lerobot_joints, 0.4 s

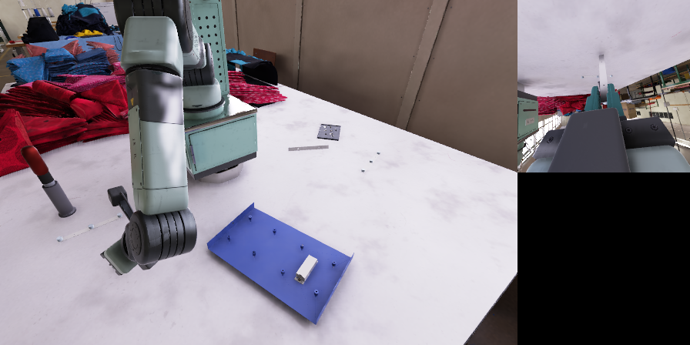R joints 27 61 -2 84 -37 73 -29, 337 -363 133, -68 -32 -65, 42 -91 0, 16. Camera 772 -308 553, -69 44 -58, 56 83 -3
{"j1.pos": 26.6, "j2.pos": 61.3, "j3.pos": -2.4, "j4.pos": 83.8, "j5.pos": -37.1, "j6.pos": 73.2, "j7.pos": -29.5, "grip.pos": 17}

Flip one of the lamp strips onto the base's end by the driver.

{"j1.pos": 35.1, "j2.pos": 57.5, "j3.pos": 6.0, "j4.pos": 89.8, "j5.pos": -31.1, "j6.pos": 50.6, "j7.pos": -31.9, "grip.pos": 12}
